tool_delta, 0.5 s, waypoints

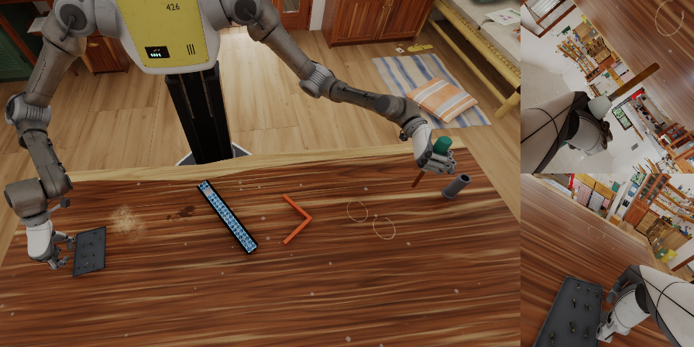R -623 832 269, 8 99 7, -4 7 -100, 8, tips 17 34 122, 18 68 123, 7 47 72, -11 45 64. L 519 607 415, 79 0 -61, 61 0 79, 0, tips 22 -63 116, 21 -39 75, 6 -39 74, -10 -35 69. Base. Camera 869, -2 83 56, 100 2 0

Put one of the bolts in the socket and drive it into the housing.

R507499503500501501493t501505500i500494500m500500499r500501500 L499500500500500500500t501492495i500493484m500490489r500492487 B500500500
